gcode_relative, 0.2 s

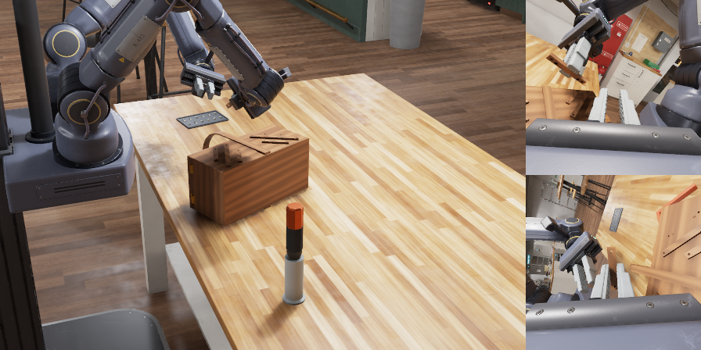R 445 -93 1034, 1 90 -44, 45 -39 -80, 10. L 377 -33 1039, -19 -98 -4, -91 16 39, 17. Base. Camera -80 -1768 1673, 30 85 -44, 94 -33 -1

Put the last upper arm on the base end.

T1 G91 G1 X13.3 Y5.9 Z-12.9 A-13.3 B8.2 C-6.7 S0.0
T2 G91 G1 X1.8 Y32.4 Z-10.4 A8.3 B-13.8 C-3.0 S17.3
